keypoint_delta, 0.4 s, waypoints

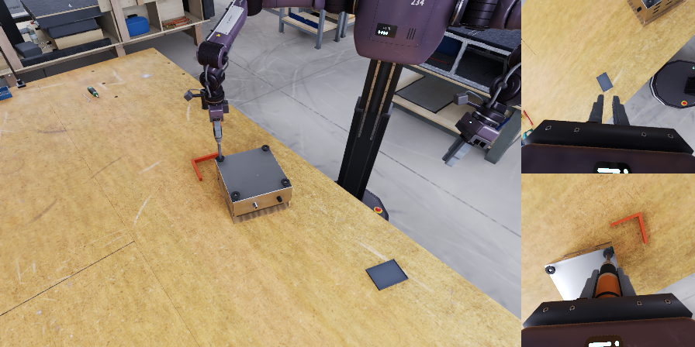R -157 712 957, -1 100 0, -16 0 99, 32. L 507 574 640, -39 91 -17, 20 27 94, 15. Base. Camera 1748, 0 70 71, 100 0 0

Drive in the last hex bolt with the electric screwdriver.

R500505501496499531506500469 L499501500501500501501500501 B500500500
